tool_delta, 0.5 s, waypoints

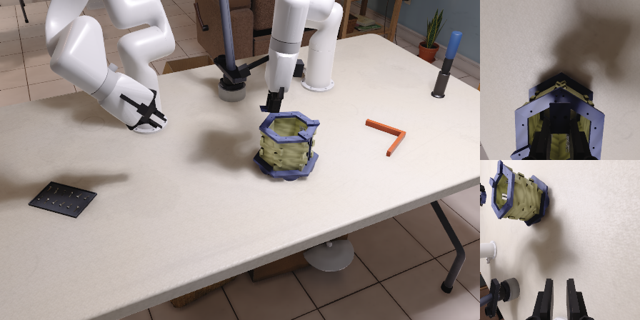R -218 613 958, 62 74 25, -54 64 -55, 14. L 91 602 1024, -13 99 -4, -12 3 99, 19. Camera 1572, 0 62 79, 100 0 0

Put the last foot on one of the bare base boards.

R459596460464498552497 L501497528496485503490
